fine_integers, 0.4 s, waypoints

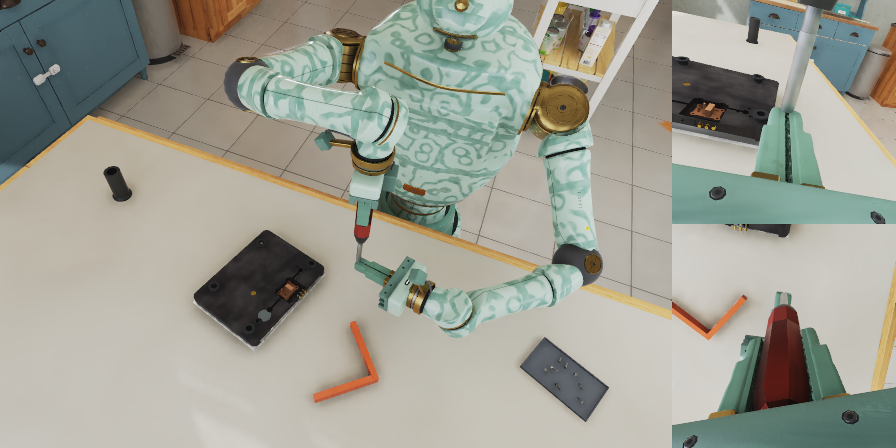R 486 -39 1039, -1 0 -100, -98 -17 1, 30. L 487 -29 872, -21 -97 -10, -98 21 0, 2. Base. Camera 1017 98 1671, -59 -21 -78, -39 92 4
48580,-3919,103931,24070,-20171,-105,2971,48701,-2892,87201,11200,-13838,10124,162,0,0,0

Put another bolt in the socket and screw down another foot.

48546,-3912,104115,24077,-20174,-59,1965,48678,-2886,87253,11203,-13832,10119,862,0,4,0
